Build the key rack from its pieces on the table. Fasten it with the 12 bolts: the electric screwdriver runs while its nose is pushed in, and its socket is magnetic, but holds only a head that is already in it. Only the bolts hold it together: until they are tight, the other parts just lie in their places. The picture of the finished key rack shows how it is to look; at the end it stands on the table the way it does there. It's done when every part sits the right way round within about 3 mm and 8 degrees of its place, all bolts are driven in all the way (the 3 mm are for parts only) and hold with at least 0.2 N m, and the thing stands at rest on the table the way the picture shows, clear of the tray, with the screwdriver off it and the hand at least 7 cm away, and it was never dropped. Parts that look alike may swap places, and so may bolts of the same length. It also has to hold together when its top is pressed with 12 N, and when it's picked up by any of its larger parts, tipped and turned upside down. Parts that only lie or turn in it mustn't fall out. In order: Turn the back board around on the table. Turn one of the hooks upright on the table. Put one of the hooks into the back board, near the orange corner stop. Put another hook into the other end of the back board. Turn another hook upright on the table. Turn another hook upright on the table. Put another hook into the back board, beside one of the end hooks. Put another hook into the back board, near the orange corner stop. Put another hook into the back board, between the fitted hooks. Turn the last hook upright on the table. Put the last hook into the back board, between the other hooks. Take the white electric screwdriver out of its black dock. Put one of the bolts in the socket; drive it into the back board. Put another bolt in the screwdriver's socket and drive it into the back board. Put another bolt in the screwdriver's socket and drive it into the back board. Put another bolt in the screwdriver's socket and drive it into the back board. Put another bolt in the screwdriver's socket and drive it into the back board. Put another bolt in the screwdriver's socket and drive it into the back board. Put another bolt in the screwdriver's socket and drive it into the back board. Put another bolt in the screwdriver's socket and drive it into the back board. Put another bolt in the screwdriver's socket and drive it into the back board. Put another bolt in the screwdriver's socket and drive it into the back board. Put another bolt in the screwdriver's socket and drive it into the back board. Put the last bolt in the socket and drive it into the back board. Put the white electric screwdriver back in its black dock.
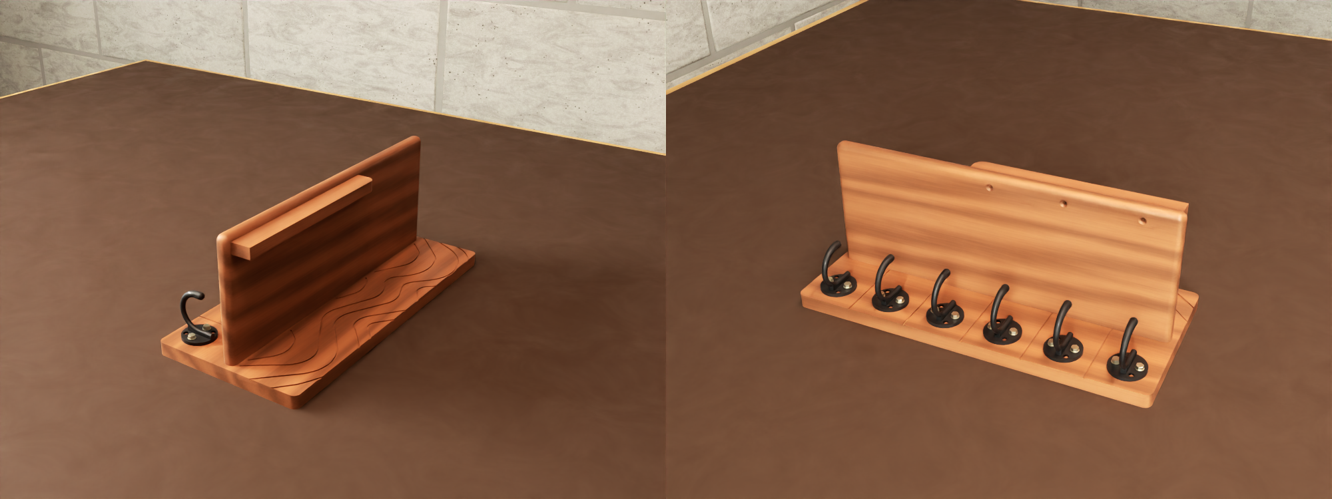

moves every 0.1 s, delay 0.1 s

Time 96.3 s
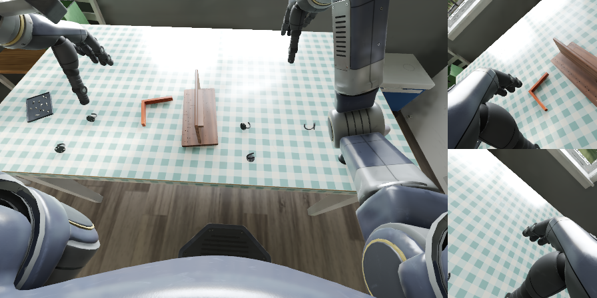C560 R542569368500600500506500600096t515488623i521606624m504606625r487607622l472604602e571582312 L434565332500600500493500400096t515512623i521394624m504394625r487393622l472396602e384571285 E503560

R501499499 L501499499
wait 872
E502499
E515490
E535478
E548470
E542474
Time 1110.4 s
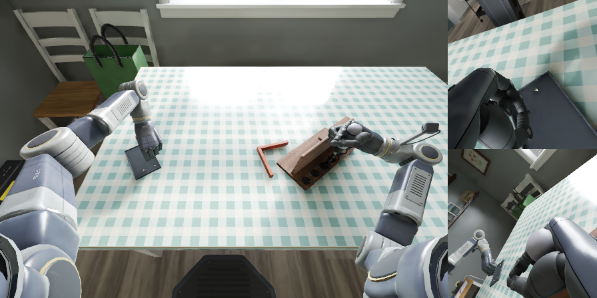C553 R579603340402501480480500598000t515521624i521527614m506541575r490538574l478537573e590620263 L429643350486598490453502588000t518462606i520449608m506456566r490459559l479460554e413580308 E500553

hold
hold
hold
Ri503485487
hold
hold
Rt509525493i504484485
hold
hold
Ri503485486
hold
hold
Rt509526492
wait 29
R500498499
R500492499t509527492 L500495498501499500500
R500484500 L502490498501498501500e496493500
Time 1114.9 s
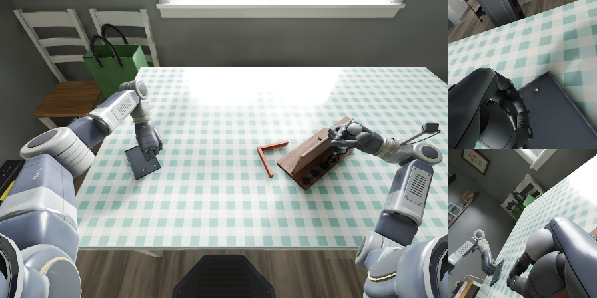C553 R579603340402501480480500598000t516521624i521527614m506541575r490538574l478537573e590620263 L429643350486598490453502588000t518462606i520449608m506456566r490459559l479460554e413580308 E500553

R501478498500500499500 L507487497501492503500
R502474495e508494500 L513487495501484505500
R503473490497503500500 L518488495501479508500
R501474486494506501500 L521489496501476509500
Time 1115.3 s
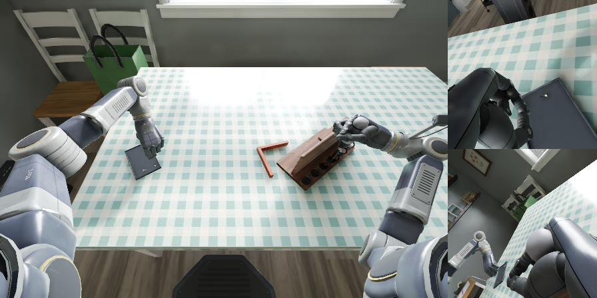C553 R580595340402501480480501598000t516521624i521527614m506541575r490538574l478537573e592619264 L432639349483598489442498581000t518462606i520449608m506456566r490459559l479460554e410579306 E500553

R490475492489509502500 L522491496500475509500e495501497
R477474504485512504500 L522493495499475509500
R470477512483514505500 L521494495499475510500
R470482515483515506500 L521493495498475509500
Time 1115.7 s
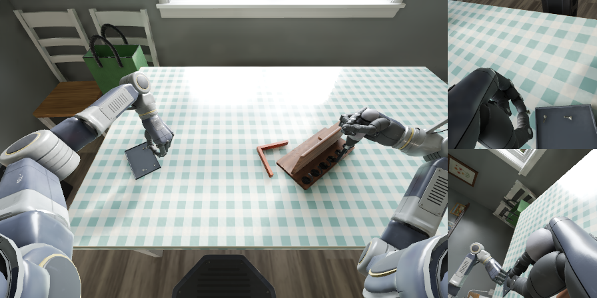C553 R577585338401496491490513599000t516521624i521527614m506541575r490538574l478537573e590622259 L440635348475595483420489559000t518462606i520449608m506456566r490459559l479460554e407579305 E500553

R470487516484515507500 L521493494496475509500
R470489516485514508500 L521493494496475509500e501500500
R471491516486514508500 L522494494495475508500
R472493515487513508500 L521494495494475507500
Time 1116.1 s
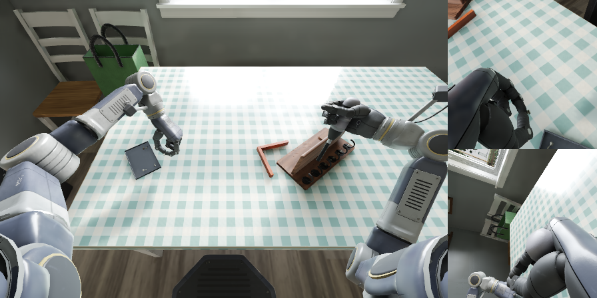C553 R562577347403485517510540591000t516521624i521527614m506541575r490538574l478537573e584625258 L451632345470589466405477522000t518462606i520449608m506456566r490459559l479460554e407581304 E500553

R472496515488513509500 L521494495494475507500
R472497515488512509500e493503502 L521494495493474507500e500500500
R471498514489512509500 L520495494492474506500
R469499513490511508500 L520494494492475505500
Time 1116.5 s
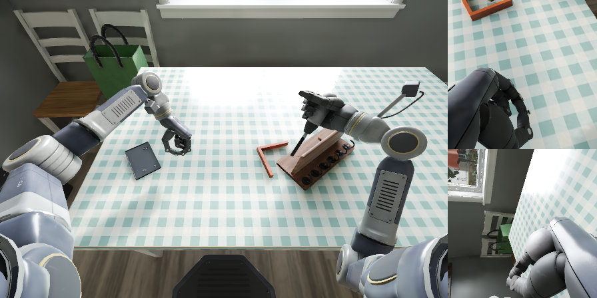C553 R551576355411478539520558579000t516521624i521527614m506541575r490538574l478537573e579627258 L461629342477582448406466489000t518462606i520449608m506456566r490459559l479460554e407582304 E500553

R467502514491510508500 L521494494492475503500
R466504516493509507500 L521494495491475503500e498503498
R470505515495506505500 L520495494490475502500
R475506514496503503500 L520495493490475502500
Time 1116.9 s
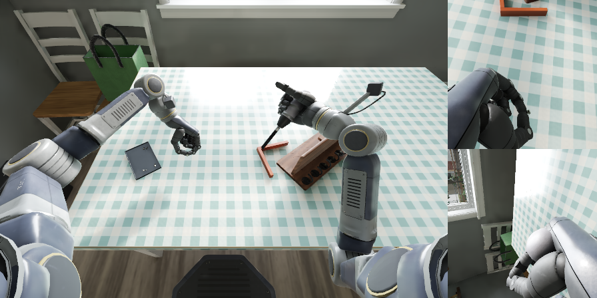C553 R539576361420473553523569569000t516521624i521527614m506541575r490538574l478537573e575628261 L469627340493574434417459463000t518462606i520449608m506456566r490459559l479460554e406583303 E500553

R482508506498502502500 L521495492490475501500
R487509497 L521495492490475500500
R492506494 L521495492491475498500e493508489
R497502496499500499500 L523494491491475498500
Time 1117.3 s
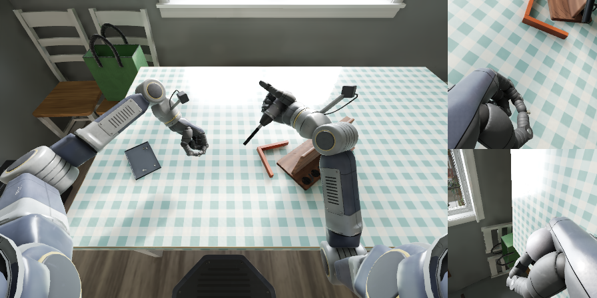C553 R529579366424471558522572566000t516521624i521527614m506541575r490538574l478537573e571629262 L480624337518563425436449442000t518462606i520449608m506456566r490459559l479460554e404587299 E500553

L523494491491475497500i500502499
Ri503486487 L523494492491474496500
R501499500499500500500 L523493493491474495500
L524493492492475495500e495512487
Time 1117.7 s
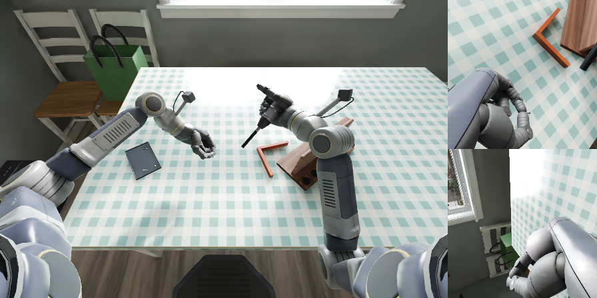C553 R528581365423472558523572566000t516521624i521527614m506541575r490538574l478537573e570629261 L492622333552550431462442429000t518462606i519449608m506456566r490459559l479460554e401592293 E500553

R500498499499500500500 L525494492492475494500
L526493494493475493500
L525490496495479493500
L523488499496484495500e504503501
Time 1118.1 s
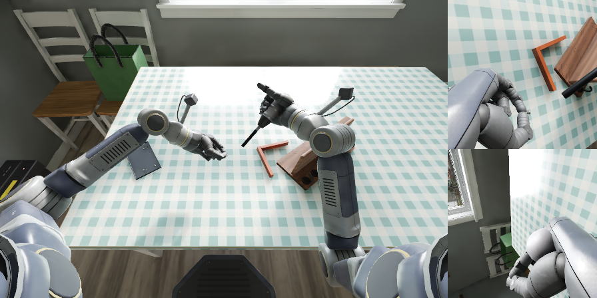C553 R528580365424472558523573565000t516521624i521527614m506541575r490538574l478537573e571629262 L504618331579537451484435426000t518462606i519449608m506456566r490459559l479460554e400598287 E500553

L518489502497490497500
L512491504
L506494503
L502497501
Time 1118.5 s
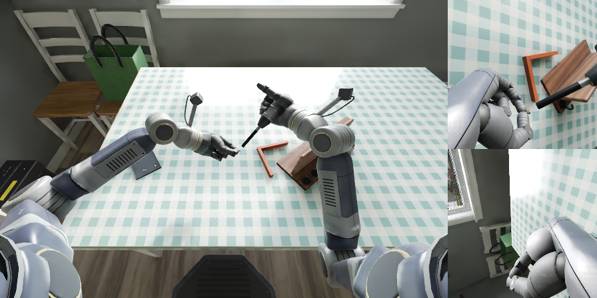C553 R528580365424472558523573565000t516521624i521527614m506541575r490538574l478537573e571629262 L512614333587531462492433426000t518462606i519449608m506456566r490459559l479460554e402598289 E500553

R500499498
hold
hold
hold
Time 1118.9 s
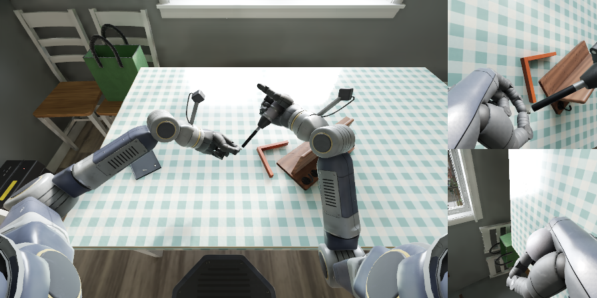C553 R528581365424472558523573565000t516521624i521527614m506541575r490538574l478537573e571629262 L513613333587531462492433426000t518462606i519449608m506456566r490459559l479460554e402598290 E500553

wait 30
R499499498
R498501496
R498501496
R499500497
R499499498
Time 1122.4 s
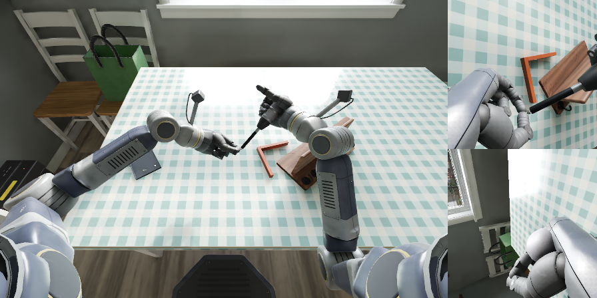C553 R527581364424472558523573565000t516521624i521527614m506541575r490538574l478537573e570629261 L513613333587531462492433426000t518462606i519449608m506456566r490459559l479460554e402598290 E500553

R499499498
hold
R500499499
hold
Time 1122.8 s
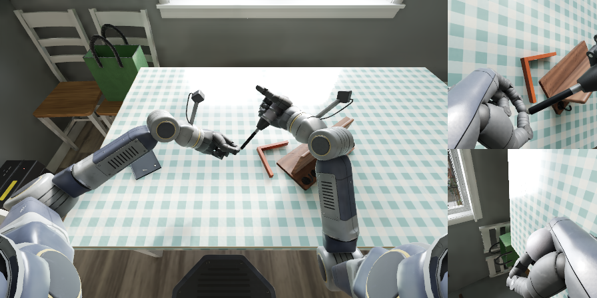C553 R527581364424472558523573565000t516521624i521527614m506541575r490538574l478537573e570629260 L513613333587531462492433426000t518462606i519449608m506456566r490459559l479460554e402598290 E500553

R499499499
hold
hold
R500499498
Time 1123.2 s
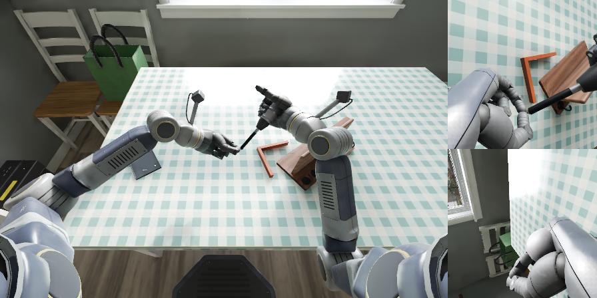C553 R527581364424472558523573565000t516521624i521527614m506541575r490538574l478537573e570629260 L513613333587531462492433426000t518462606i519449608m506456566r490459559l479460554e402598290 E500553

hold
hold
R499500499
hold
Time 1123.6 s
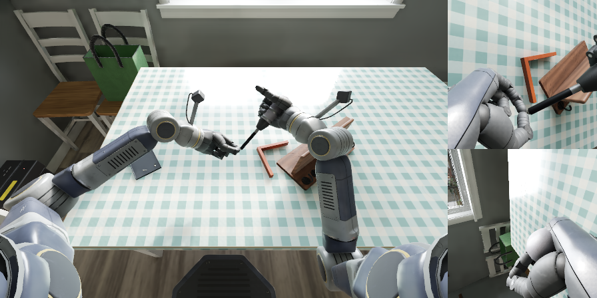C553 R527581364424472558523572565000t516521624i521527614m506541575r490538574l478537573e570630260 L513613333587531462492433426000t518462606i519449608m506456566r490459559l479460554e402598290 E500553

R499499499
R499498498
hold
R500499498
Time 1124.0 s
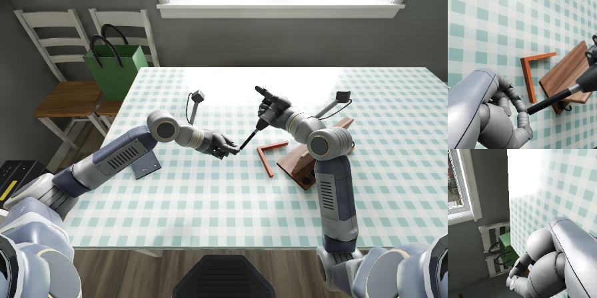C553 R526581364424472558523573565000t516521624i521527614m506541575r490538574l478537573e569630260 L513613333587531462492433426000t518462606i519449608m506456566r490459559l479460554e402598290 E500553

R499500498
Ri503486487
hold
R500499499 Lt501497499
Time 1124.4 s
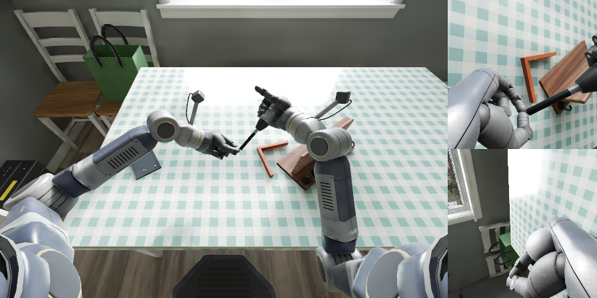C553 R526582364424472558523572565000t516521624i521527614m506541575r490538574l478537573e569630260 L513613333587531462492433426000t518462606i519449608m506456566r490459559l479460554e402598290 E500553

R501499500 L500499499
R502498500
R503497500
R503496500
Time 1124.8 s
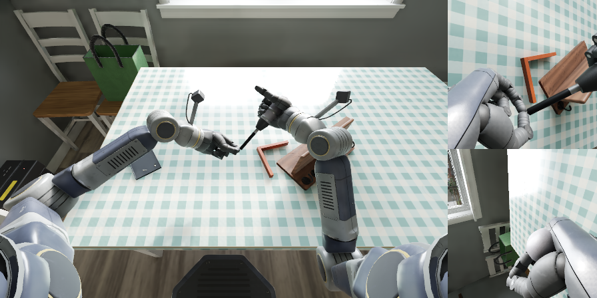C553 R527581364424472558522573565000t516521624i521527614m506541575r490538574l478537573e569630260 L513613333587531462492433426000t519462606i519449608m506456566r490459559l479460554e402598290 E500553

hold
hold
hold
hold
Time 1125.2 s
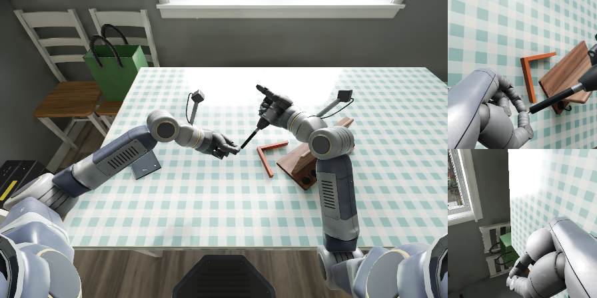C553 R527581364424472558523573565000t516521624i521527614m506541575r490538574l478537573e570629261 L513613333587531462492433426000t519462606i519449608m506456566r490459559l479460554e402598290 E500553

hold
Lt500497498
Li501503498
hold
Li500503498
hold
Lt500496498
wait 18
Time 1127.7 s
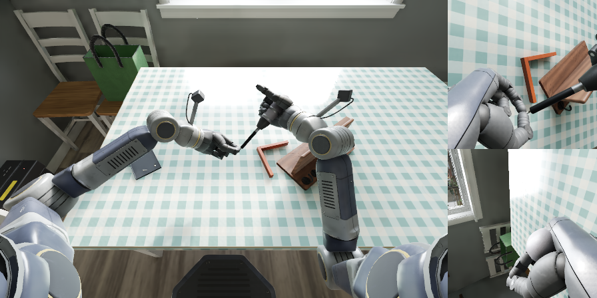C553 R527581364424472558523573565000t516521624i521527614m506541575r490538574l478537573e570629261 L513613333587531462492433426000t518462606i519449608m506456566r490459559l479460554e402598290 E500553

hold
hold
hold
hold
Li500503499
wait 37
Ri503486488
hold
hold
Ri504485486
Rt509526493
L500500499t500498499i500501500
Ri503486487 Lt500501500i500501500
Rt509527492 Lt500502500i500498500
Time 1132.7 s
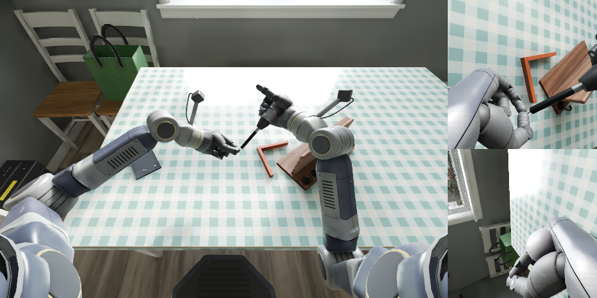C553 R527581364424472558523573565000t516521624i521527614m506541575r490538574l478537573e570629261 L513613333587531462492433426000t518462606i519449608m506456566r490459559l479460554e402598290 E500553

Lt500503500i499497500
Lt500505500i499492500m500500501r500500501l500500501
Lt500507500i499489500m500501505r500501503l500501502
Lt500504500r500502503l500501504
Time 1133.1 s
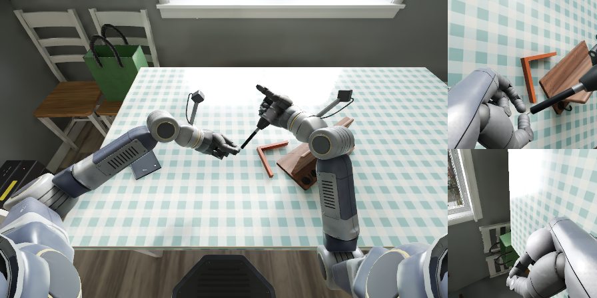C553 R527581364424472558523573565000t516521624i521527614m506541575r490538574l478537573e570629261 L513613333587531462492433426000t518465606i519445608m506456566r490459559l478460554e402598290 E500553

Lm500500505r500502503l500501504
Lm500500504r500500502l501501503
Lr500500502l500500502
R502497501 L497502497r500500502l500500501
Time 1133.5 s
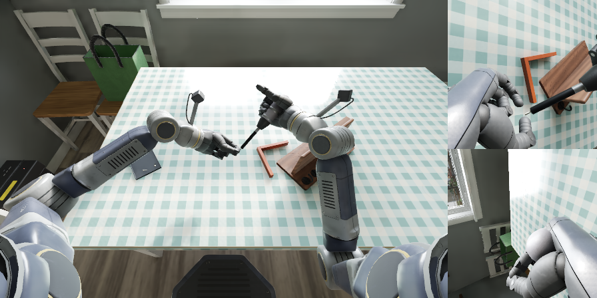C553 R527581364424472558523573565000t516521624i521527614m506541575r490538574l478537573e570629261 L513613333587531462492433426007t518469606i518437608m506457572r490461563l479461558e402598290 E500553

R506493504e511495508 L493507493
R512491501 L487510493501504501500r500499501
R519492493500499498500 L481511495503510504500
R524493487502497496500 L474511499507517507500
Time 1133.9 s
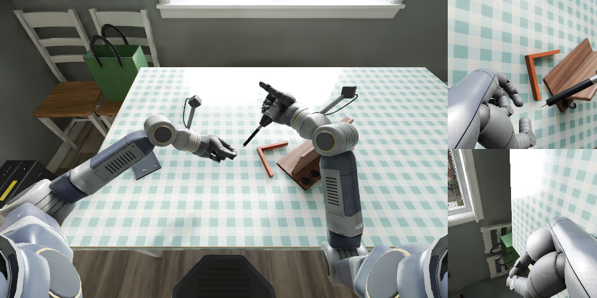C553 R530579365424472558523572565000t516521624i521527614m506541575r490538574l478537573e573628263 L510616331586532461491433426007t518469606i518437608m506457574r491460565l478461559e401600287 E500553

R528492483504494494500 L470510503510523509500
R529492482506492492500 L468509506511527510500t500499499i500502499e497481514
R528493483507491491500 L467508507513529510500t500497498i501504498m500499498r499500498l501500498
R527496482509490490500 L467507507514529508500t500497499m500500497r500500497
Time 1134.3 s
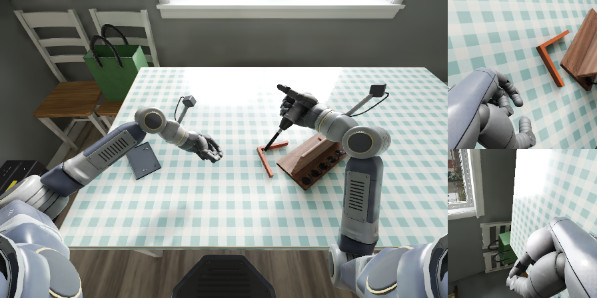C553 R540577360419474552523568570000t516521624i521527614m506541575r490538574l478537573e576628259 L498621332570545444478440423007t518469606i518437608m506457574r491460565l478461559e398594289 E500553

R526497481510489489500 L469506505515529506500i500502499m500500497r500500497l501500497
R525500479511488489500 L471506503515529504500t500498500m500500497r500500497e499488508
R526502478512487489500 L472506504516529503500i500501500m500500497r500500497l500500498
R526505479513487490500 L472507506516528501500m500500497r500499498l500499498
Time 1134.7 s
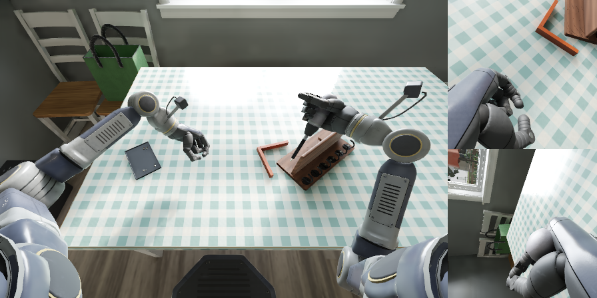C553 R552576350407482533520551583000t516521624i521527614m506541575r490538574l478537573e579627256 L481625335532567433447454429002t518466605i518440606m506457570r490460562l479461556e398588293 E500553

R525506481514486490500e511494496 L472509506516528500500t500499500i500501500r500499498
R525508481515486490500 L471509504516529498500t499501501i499499501m500500506r500500502l500500502
R526512479517486490500 L470508503516529496500
R526517480518485491500 L469508503515529494500
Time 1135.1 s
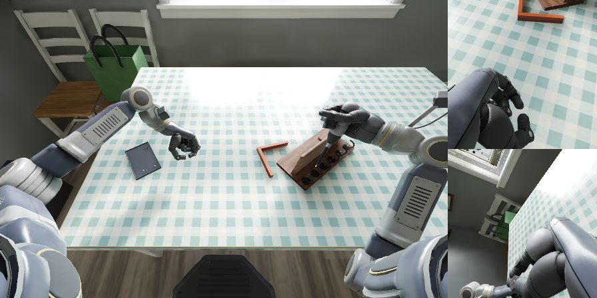C553 R563579341401492511508530595000t516521624i521527614m506541575r490538574l478537573e583626255 L468630338506582443420469448001t518465605i518441607m506457569r490459560l479460555e397587293 E500553

R525520484518485492500 L469508504514529493500r500500502l500500502e496500496
R517521493516487493500 L469509504513529492500
R504521504512491495500 L467511504512529490500r500500502l500500502
R496521508506495497500 L466512504511529489500r500500502
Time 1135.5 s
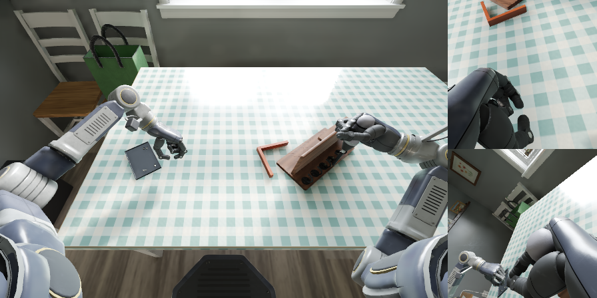C553 R574588334401502490490504599000t516521624i521527614m506540575r490538574l478537573e587623256 L454634341494592462402487483003t517466606i518440607m506457574r491460563l478461558e396588291 E500553

R496523507502498498500 L466512506510528488500
R499522504 L471513505508525488500
R500519501 L478515503506521490500e507497510
R501513499 L487517501504514494500
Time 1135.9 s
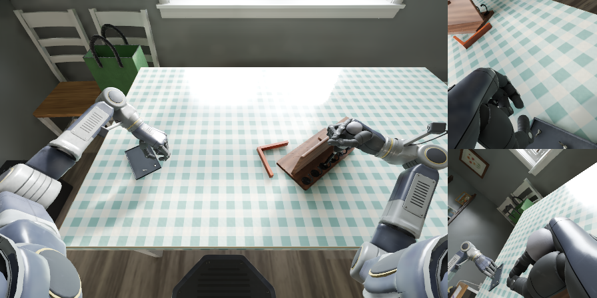C553 R573598337401505485485499599000t516521624i521527614m506540575r490538574l478537573e587624258 L440640344499597477403504522003t517466606i518440607m506457574r491460565l478461559e397590291 E500553

L494517500502506497500
R500499498501500498500 L499513499
L500506499
hold
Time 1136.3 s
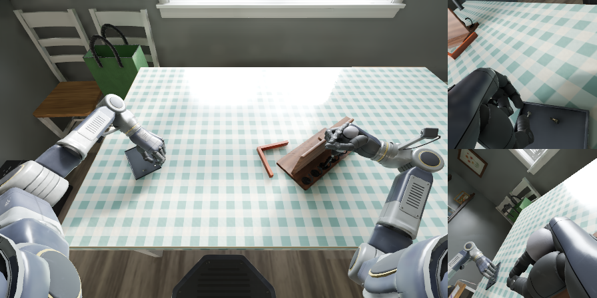C553 R573602337401505485485498599000t516521624i521527614m506540575r490538574l478537573e586624257 L437647345503598481407510534003t517466606i518440607m506457574r491460565l478461559e399590293 E500553

hold
L500499499
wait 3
R500499499
hold
hold
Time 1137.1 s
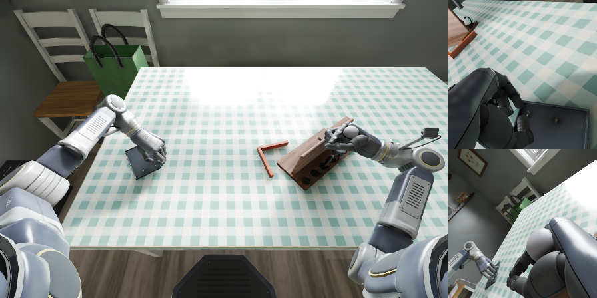C553 R573602337401506485485498599000t516521624i521527614m506540575r490538574l478537573e586624258 L437647345503598481407509534003t517466606i518440607m506457574r491460565l478461559e400590293 E500553

hold
hold
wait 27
L500500499500501500500
R499500499i503486488 L500501499
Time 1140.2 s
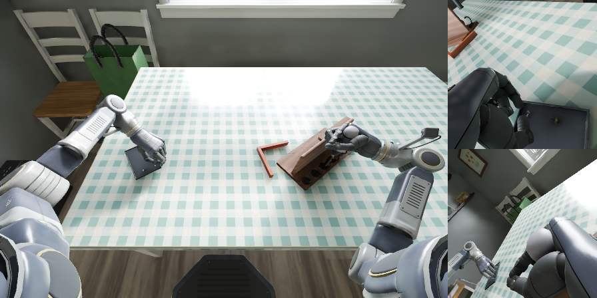C553 R573602337401506485485498599000t516521624i521527614m506540575r490538574l478537573e586624258 L437647345503598481407509534003t517466606i518440607m506457574r491460565l478461559e400590293 E500553

R498501499 L499502498500501500500
R500501499 L499504498
R501501499i503485486 L499504499
R499501500t509526493 L500504499
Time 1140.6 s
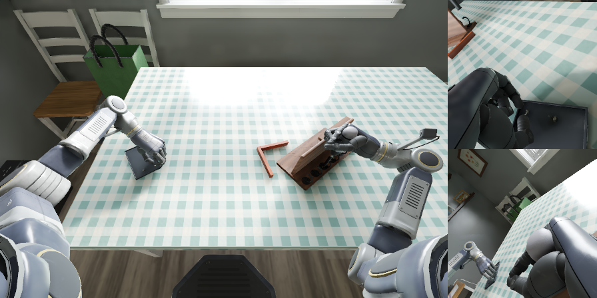C553 R573602337401506485485498599000t516522624i521528614m506540575r490538574l478537573e586624257 L437648345502598481407509536003t517466606i518440607m506457574r491460565l478461559e400591294 E500553

R496501501 L500503498
R495500501 Li500500501
R497499499
R500499497i503486487 Li500499502
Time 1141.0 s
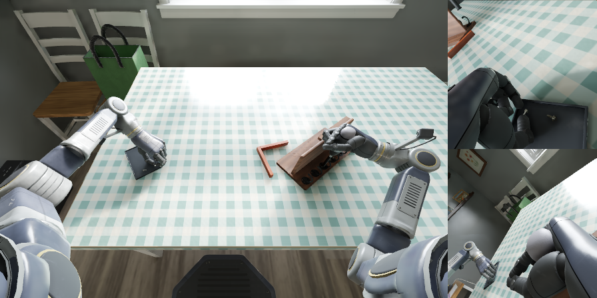C553 R572603338401506485485498599000t516521624i521527614m506540575r490538574l478537573e585624258 L437649345503598481407509536002t517466606i518440607m506457574r491460565l478461559e400591294 E500553

R503499496
R502499496
R499499498500500500500 L499503499500500501500i499498503
R496499501500500500500
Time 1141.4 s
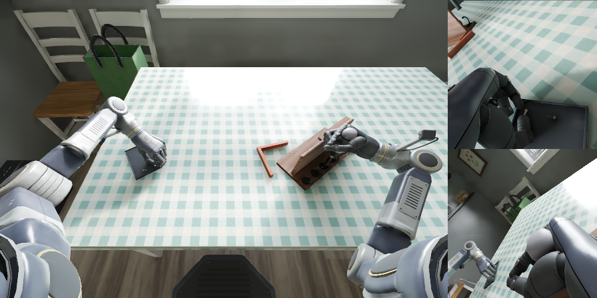C553 R573603337401506485485498599000t516521624i521527614m506540575r490538574l478537573e585625257 L437649345503598481407510536002t517466606i519441607m506457574r491460565l478461559e400591294 E500553

R496499503
R498499503
R499498501e504497500
R502498498 Li499497503
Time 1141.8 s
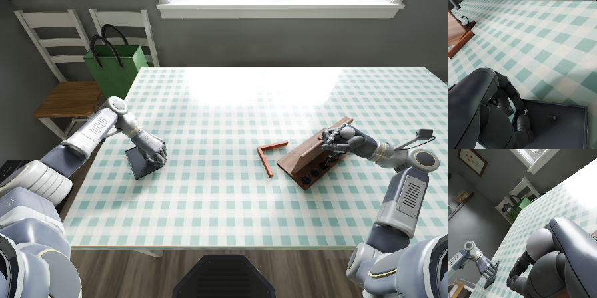C553 R572603338401506485485498599000t516521624i521527614m506540575r490538574l478537572e585624258 L437649345502598481407509536002t517466606i518441607m506457574r491460565l478461559e400591294 E500553

R503498496
R500499498
R498499500
R498500500
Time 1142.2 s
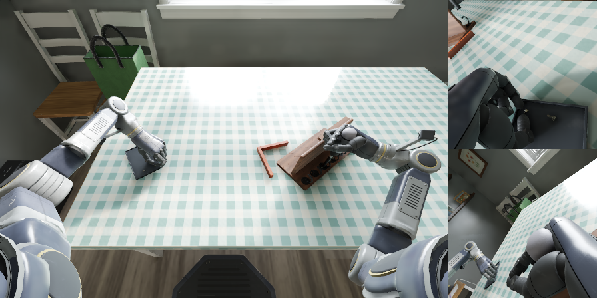C553 R573603337401505485485498599000t516521624i521527614m506540575r490538574l478537573e585624257 L437649345502598481407509536002t517466606i518440607m506457574r491460565l478461559e400591294 E500553

Rt508527492 Li499497503
hold
hold
Rt509527492
Li499496503
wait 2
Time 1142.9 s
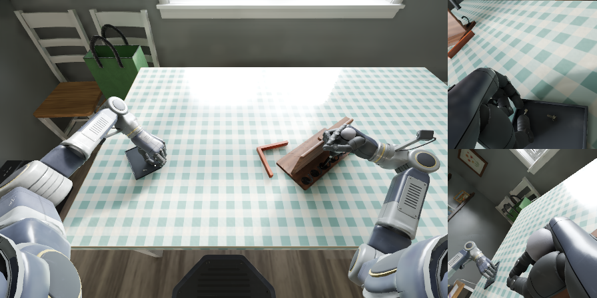C553 R573604337401506485485498599000t516521624i521527614m506540575r490538574l478537572e585624257 L436649345502598481407509536002t517466606i518440607m506457574r491460565l478461559e400591294 E500553

R499499499
Li498496503
Li498496504
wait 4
Li499496503
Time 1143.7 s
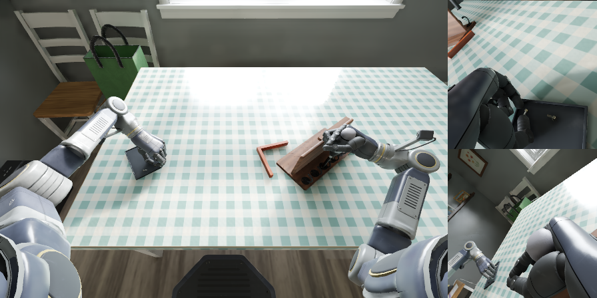C553 R573604337401506485485498599000t516521624i521527614m506540575r490538574l478537572e585624257 L436649345502598481407509536003t517466606i518440608m506457574r491460565l478461559e400591294 E500553

hold
hold
hold
hold
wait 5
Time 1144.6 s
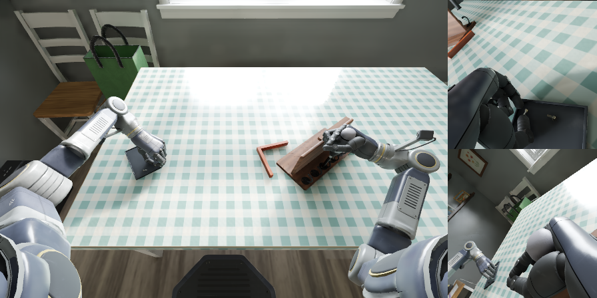C553 R573604337401506485485498599000t516521624i521527614m506540575r490538574l478537572e585624257 L436649345502598481407509536003t517466606i518440608m506457574r491460565l478461559e400591294 E500553

hold
hold
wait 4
R500501500
R500503500
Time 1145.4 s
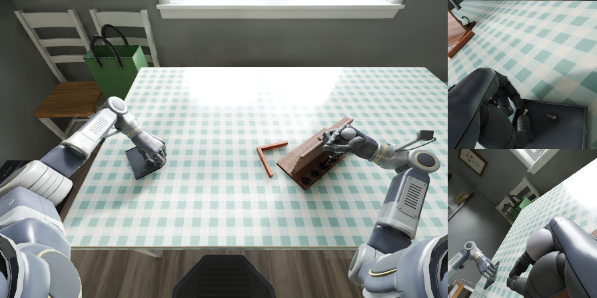C553 R573604337401506485485498599000t516521624i521527614m506540575r490538574l478537572e585624257 L436649345502598481407509536003t517466606i518440608m506457574r491460565l478461559e400591294 E500553

R500503500
R500504499
R500505500
R500505500
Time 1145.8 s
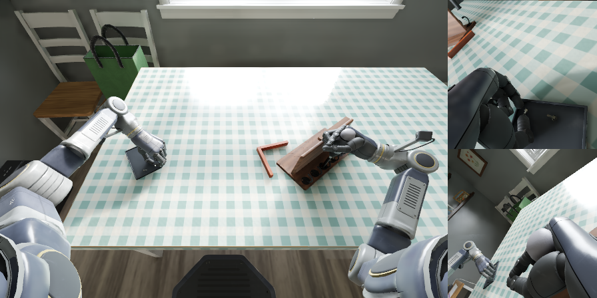C553 R573605338401506485485498599000t516521624i521527614m506540575r490538574l478537573e586624258 L437649345503598481407509536003t517466606i518440608m506457574r491460565l478461559e401591294 E500553

R500505500
hold
hold
R501504500
